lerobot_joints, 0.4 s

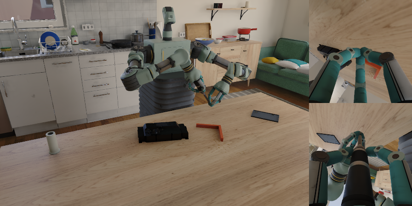R joints 80 30 -65 119 -115 91 60, 421 14 188, 2 57 -82, -100 1 -1, 23, tips 0 -23 145, 18 9 145, -15 7 144. L joints 58 45 -56 119 -118 92 127, 427 94 80, 0 -58 -81, 1 81 -58, 0, tips 0 6 147, 4 -4 146, -5 -3 146. Torso joints 261. Base. Camera 1375 -708 625, -83 38 -41, 42 91 -1
{"right_j1.pos": 80.2, "right_j2.pos": 30.4, "right_j3.pos": -65.4, "right_j4.pos": 118.6, "right_j5.pos": -114.7, "right_j6.pos": 91.0, "right_j7.pos": 60.4, "right_grip.pos": 17, "right_thumb_x.pos": 0.0, "right_thumb_y.pos": -22.9, "right_thumb_z.pos": 145.1, "right_index_x.pos": 18.0, "right_index_y.pos": 8.7, "right_index_z.pos": 145.2, "right_middle_x.pos": -14.8, "right_middle_y.pos": 7.0, "right_middle_z.pos": 143.7, "left_j1.pos": 57.6, "left_j2.pos": 45.0, "left_j3.pos": -55.8, "left_j4.pos": 118.8, "left_j5.pos": -117.8, "left_j6.pos": 91.6, "left_j7.pos": 127.2, "left_grip.pos": 0, "left_thumb_x.pos": 0.0, "left_thumb_y.pos": 6.4, "left_thumb_z.pos": 147.0, "left_index_x.pos": 4.1, "left_index_y.pos": -3.6, "left_index_z.pos": 146.2, "left_middle_x.pos": -4.6, "left_middle_y.pos": -3.1, "left_middle_z.pos": 146.4, "t1.pos": 260.9, "forward.pos": 0.0, "left.pos": 0.0, "turn_left.pos": 0.0}

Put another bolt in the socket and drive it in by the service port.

{"right_j1.pos": 80.1, "right_j2.pos": 30.6, "right_j3.pos": -65.6, "right_j4.pos": 119.0, "right_j5.pos": -114.8, "right_j6.pos": 90.6, "right_j7.pos": 59.6, "right_grip.pos": 6, "right_thumb_x.pos": 2.0, "right_thumb_y.pos": -0.7, "right_thumb_z.pos": 133.1, "right_index_x.pos": -5.0, "right_index_y.pos": -12.0, "right_index_z.pos": 127.2, "right_middle_x.pos": -1.6, "right_middle_y.pos": -3.8, "right_middle_z.pos": 134.7, "left_j1.pos": 57.6, "left_j2.pos": 45.0, "left_j3.pos": -55.8, "left_j4.pos": 118.8, "left_j5.pos": -117.8, "left_j6.pos": 91.5, "left_j7.pos": 127.2, "left_grip.pos": 11, "left_thumb_x.pos": 0.0, "left_thumb_y.pos": -11.2, "left_thumb_z.pos": 136.4, "left_index_x.pos": -15.7, "left_index_y.pos": 8.4, "left_index_z.pos": 131.5, "left_middle_x.pos": 15.7, "left_middle_y.pos": 8.9, "left_middle_z.pos": 131.7, "t1.pos": 261.0, "forward.pos": 0.0, "left.pos": -0.1, "turn_left.pos": 0.0}
